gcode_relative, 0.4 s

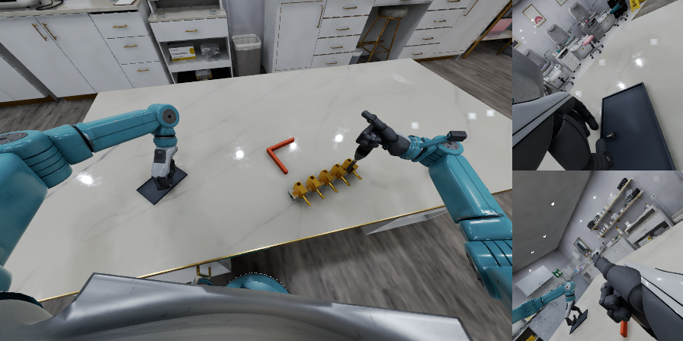R 503 -227 199, -50 86 -2, 86 50 4, 0, tips 65 96 79, 22 33 64, 5 30 63. L 442 332 20, 0 1 -100, 100 1 0, 9, tips 18 -30 106, 18 -64 107, 7 -44 74. Base. Camera 164 7 532, 57 6 -82, 10 -100 0

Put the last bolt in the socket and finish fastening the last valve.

T1 G91 G1 X0.3 Y-0.3 Z-1.1
T2 G91 G1 X0.0 Y1.9 Z-2.6 A0.0 B0.0 C0.0 S11.5
T2 M100 (thumb) 0.0 2.5 -0.1
T2 M100 (index) 0.0 -1.0 0.1
